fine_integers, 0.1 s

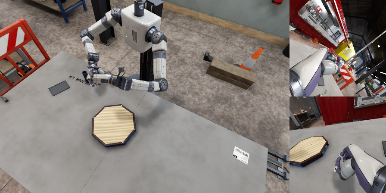R 562 49 101, -1 71 -70, 100 2 1, 0, tips 18 41 106, 19 54 107, 6 45 63, -10 43 56, -22 42 51. L 607 149 413, -10 -99 8, -99 9 -14, 0, tips 36 -63 103, 20 -36 70, 5 -34 70, -9 -31 65, -22 -29 64. Base. Camera 856 764 1048, -42 -34 -84, -68 73 5
56198,4921,10128,-17345,-17803,-7312,0,1805,4092,10569,1893,5370,10733,636,4489,6258,-1040,4307,5581,-2181,4172,5104,60740,14946,41275,10070,-12871,12739,0,3560,-6321,10256,1976,-3596,6975,544,-3446,6974,-897,-3056,6534,-2154,-2916,6370,0,0,0

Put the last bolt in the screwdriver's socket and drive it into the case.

56935,5537,11309,-17242,-16179,-8730,0,1870,4398,10437,1977,5055,10542,634,4466,6328,-1063,4273,5574,-2137,4169,5110,60701,14930,41342,10100,-12929,12718,0,3445,-6573,10135,2074,-4399,5580,503,-4653,5888,-1083,-4161,5442,-2220,-4026,4675,7,-12,0
